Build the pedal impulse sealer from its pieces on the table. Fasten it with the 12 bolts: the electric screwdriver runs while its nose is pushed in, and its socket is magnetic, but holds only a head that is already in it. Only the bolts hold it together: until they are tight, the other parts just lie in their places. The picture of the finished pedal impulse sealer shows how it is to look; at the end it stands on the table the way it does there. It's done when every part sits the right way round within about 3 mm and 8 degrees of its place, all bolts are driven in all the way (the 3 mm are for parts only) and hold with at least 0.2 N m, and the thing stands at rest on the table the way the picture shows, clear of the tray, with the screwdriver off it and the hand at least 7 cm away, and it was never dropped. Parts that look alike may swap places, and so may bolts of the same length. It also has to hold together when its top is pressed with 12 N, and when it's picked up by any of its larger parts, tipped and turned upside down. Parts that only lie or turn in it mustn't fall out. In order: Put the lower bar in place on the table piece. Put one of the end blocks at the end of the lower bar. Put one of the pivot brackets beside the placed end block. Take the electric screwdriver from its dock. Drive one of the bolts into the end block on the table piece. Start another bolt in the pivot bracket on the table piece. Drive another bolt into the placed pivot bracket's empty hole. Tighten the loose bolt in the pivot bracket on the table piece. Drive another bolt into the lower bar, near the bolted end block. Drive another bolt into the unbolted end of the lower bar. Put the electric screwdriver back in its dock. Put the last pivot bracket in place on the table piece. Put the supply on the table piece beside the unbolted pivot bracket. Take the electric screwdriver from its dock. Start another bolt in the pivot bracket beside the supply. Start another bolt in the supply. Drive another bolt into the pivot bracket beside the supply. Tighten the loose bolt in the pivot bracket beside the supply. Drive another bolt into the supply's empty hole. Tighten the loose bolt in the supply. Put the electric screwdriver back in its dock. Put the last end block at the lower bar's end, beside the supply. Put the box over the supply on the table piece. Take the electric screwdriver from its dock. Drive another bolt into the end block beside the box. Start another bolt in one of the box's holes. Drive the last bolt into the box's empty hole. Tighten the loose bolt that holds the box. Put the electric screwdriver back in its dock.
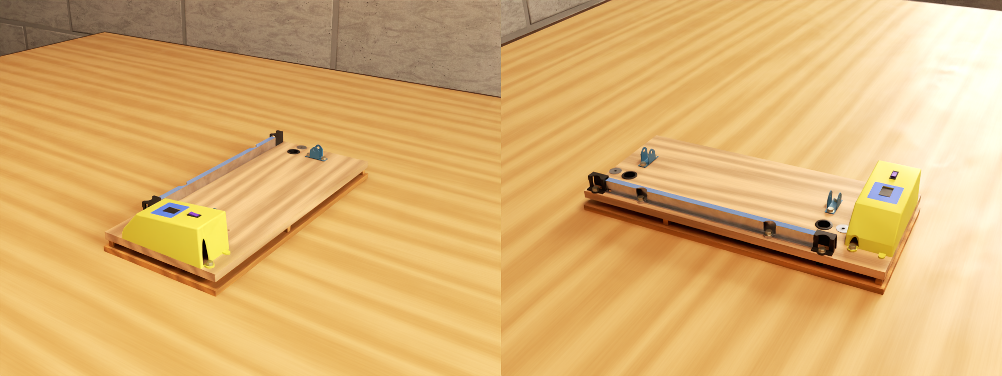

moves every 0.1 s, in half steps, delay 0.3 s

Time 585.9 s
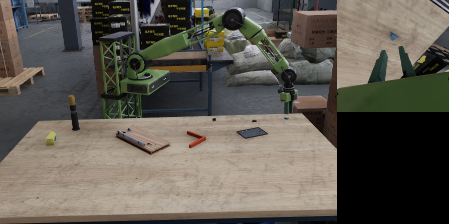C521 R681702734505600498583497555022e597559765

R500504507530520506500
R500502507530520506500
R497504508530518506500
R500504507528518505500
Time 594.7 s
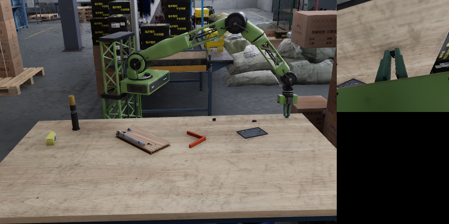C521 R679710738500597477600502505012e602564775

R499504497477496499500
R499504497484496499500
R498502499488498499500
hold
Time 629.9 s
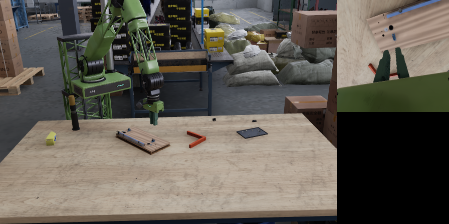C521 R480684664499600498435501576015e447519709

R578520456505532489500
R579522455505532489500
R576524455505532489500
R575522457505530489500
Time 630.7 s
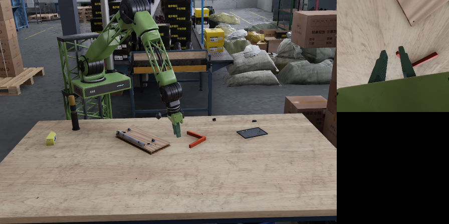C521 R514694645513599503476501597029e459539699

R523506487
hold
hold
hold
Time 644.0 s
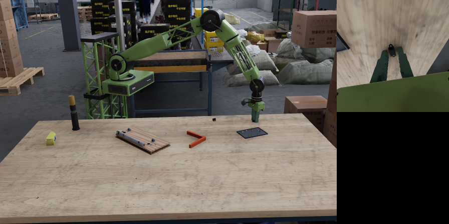C521 R630714736499600499469501595024e565559761

hold
R500506500
hold
R500500500
R500500500500500500500
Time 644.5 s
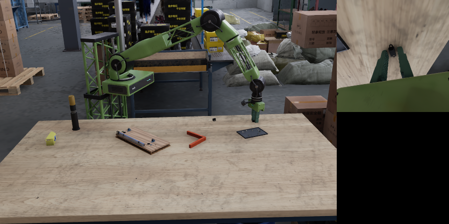C521 R630715736499600498469501595024e565559761

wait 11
R500500500500500500484
hold
hold
hold
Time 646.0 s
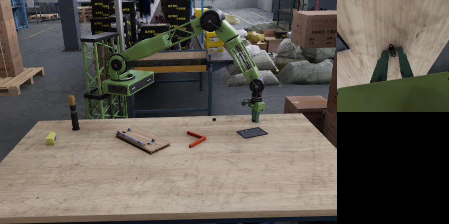C521 R630715736499600498469501595023e565559761

hold
R500498500500500500497
R500498500500500500497
R500500500500500500497
R500502500500500500504
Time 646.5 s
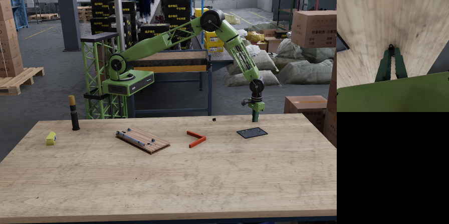C521 R630715736499600498469501595012e565559761

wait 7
R498498499
R498486499
R494468498500502500500
R476458496500510500500
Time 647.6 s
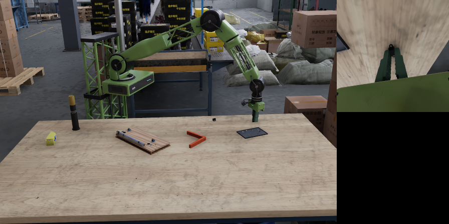C521 R630715735499600498469501595011e564558761

R455458491500522500500
R441466487500530500500
R435474485502534501500
R432478485502536501500
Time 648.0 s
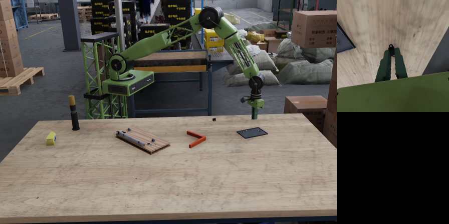C521 R625707734499600498477502597011e560550761

R432478485500538500500
R435480485500536500500
R438486484502534501500
R444486486502530501500
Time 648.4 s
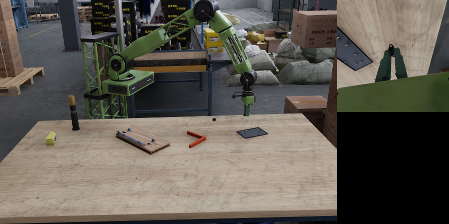C521 R612702731499600499501501600011e552540757

R454486490500524500500
R462488491500518500500
R470492491500510500500
R481496496500504500500
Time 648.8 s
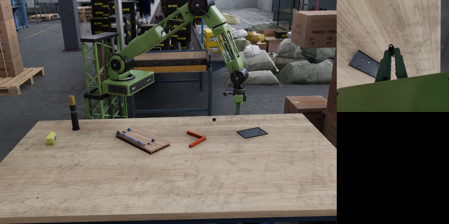C521 R599698728499600499525501597011e546534754

R493498500500502500500
hold
hold
hold
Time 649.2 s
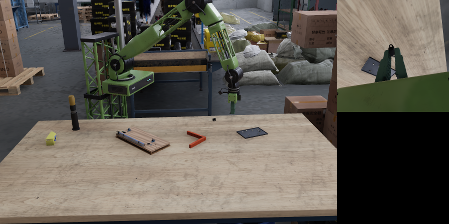C521 R593697727500600499532501595011e543531753

B499499498
B494497489
B485494474
B477489460
B471484448
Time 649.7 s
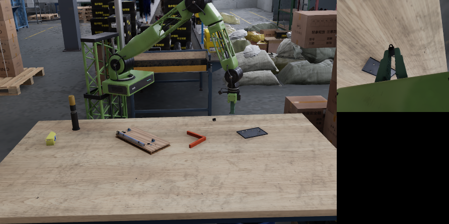C521 R591697724499600499533501594011e541531751

B466480439
R500500500 B463477432
B463474429
B465472430
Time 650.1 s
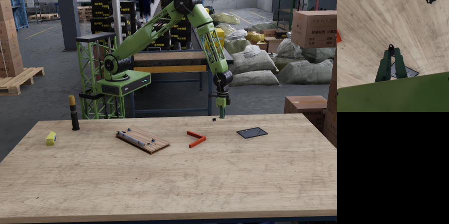C521 R560697697499600500547501588011e514531731

B468473434
B473474441
B480477451
B486483463
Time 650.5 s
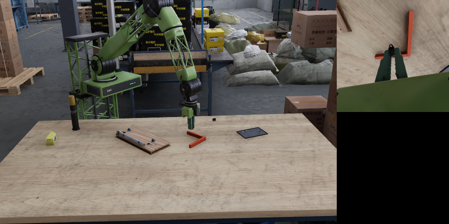C521 R514697668500600500563500578011e471531707

B492490477
B497496491
hold
hold
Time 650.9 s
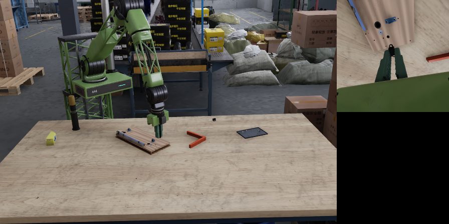C521 R477697649500600500574500568011e446531696

hold
hold
hold
hold
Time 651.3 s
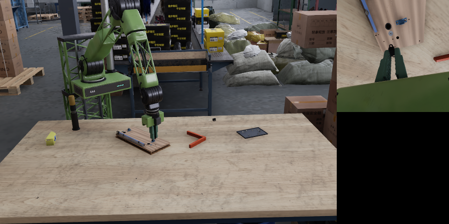C521 R477697649499600500574501568011e446531696

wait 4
R500502500
R502512501
R504524501
R506536502
R503540502
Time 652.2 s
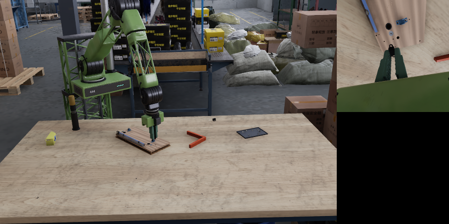C521 R477697649499600500574501568011e446532696

R502534501
R502526501
R502514501
hold
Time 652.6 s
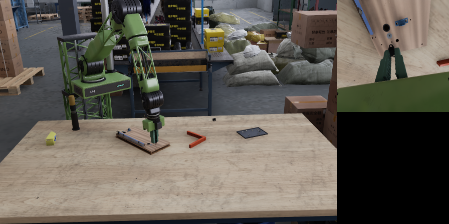C521 R478705650499600500574501568011e449538693

hold
hold
hold
R500500500
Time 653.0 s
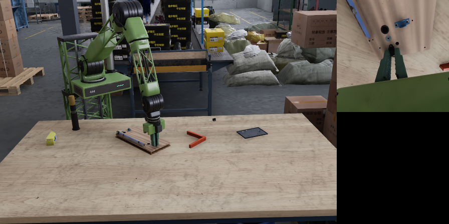C521 R478707650499600500574501568011e449539692

hold
hold
R500500500500498500500
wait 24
R500502500501500503500
R501504498
R501506498501500503500
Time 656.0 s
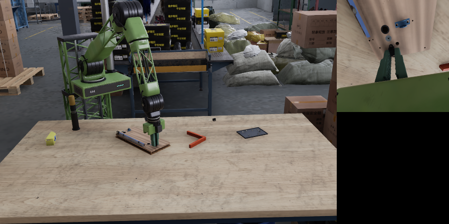C521 R478707650499600500573501568011e449539692

R500506500
R500506500
hold
R500504500
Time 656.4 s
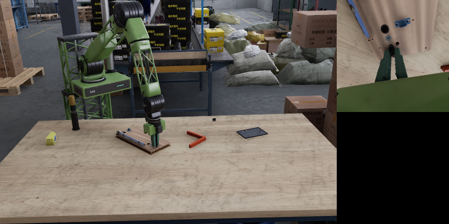C521 R478709650497600500573502568011e450541692

hold
hold
hold
hold
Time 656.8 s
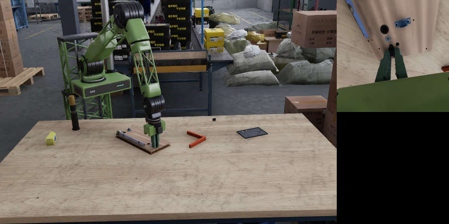C521 R478709650497600500573502568011e451541692

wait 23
R500502500500500500514
hold
R500500500500500500494
hold
hold
hold
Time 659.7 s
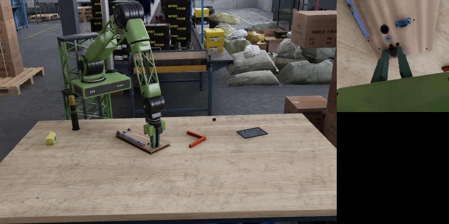C521 R478709650498600500573502568025e450541692

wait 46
R500500500500500500505
R500498500
R500494500
R500488500
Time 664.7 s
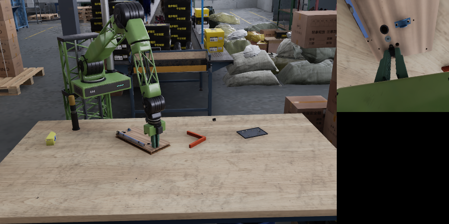C521 R478709650497600500573502568018e451541692

R501484498
R501476498
R498464499
R497444498
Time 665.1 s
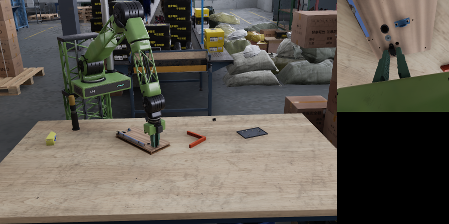C521 R479706649497600500573502568018e450540692

R497428493500500500532
R498416489
R497410486
R496408488
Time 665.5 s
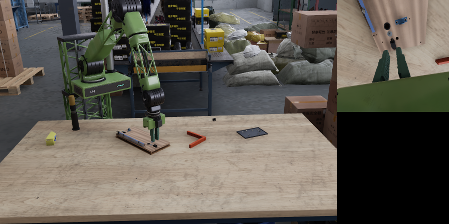C521 R478695649497600500573502568019e446531697

R495408489
R496408488
R496412488
R495420489
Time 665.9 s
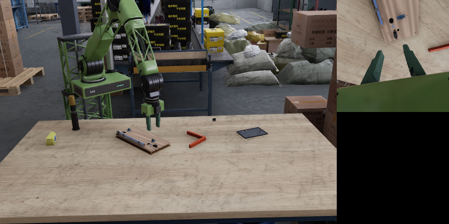C521 R477675646497600500573502568050e440518704

R494428491
R496440492501500498500
R497452493
R499464494500500500500
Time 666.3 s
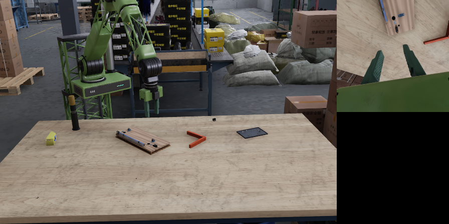C521 R476655643498600500573502568050e434509711

R499474497
hold
hold
hold
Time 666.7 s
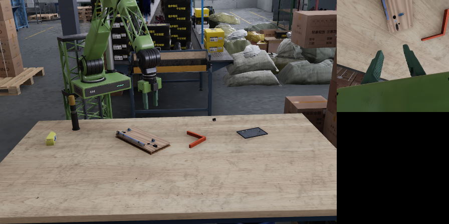C521 R476648642498600500573502568050e431505714

R500500500
hold
B500501499
B502502495
B504505489
